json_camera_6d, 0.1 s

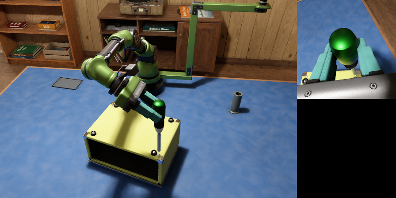R 29 39 735, 82 56 11, -30 59 -75, 37. Camera 814, -1 -79 -61
{"arm": {"position": [0.029, 0.039, 0.735], "rotation": [0.487, -0.582, -0.651, -0.299, 0.590, -0.750], "gripper": 0.037}}

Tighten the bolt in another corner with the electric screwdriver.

{"arm": {"position": [0.028, 0.043, 0.737], "rotation": [0.485, -0.583, -0.652, -0.298, 0.590, -0.750], "gripper": 0.000}}
